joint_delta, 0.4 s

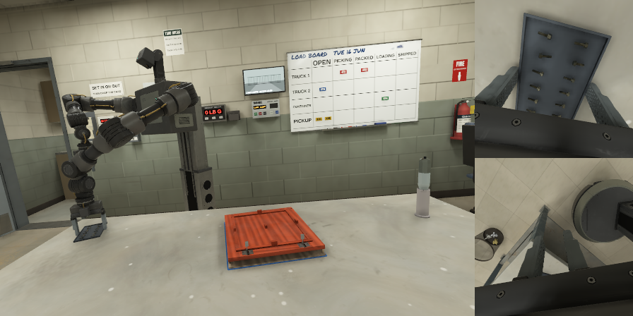R joints 101 36 -124 124 -62 -7 -102, 421 -260 228, 0 0 -100, -99 -10 0, 28. L joints 68 1 -115 54 -57 -4 -151, 538 84 12, 0 0 -100, -88 47 0, 96. Torso joints 852. Base. Camera 757 1213 428, -72 -67 -16, -67 74 -9

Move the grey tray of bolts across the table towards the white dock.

R500501500502500499501500 L505505504515496495508490 B500500500
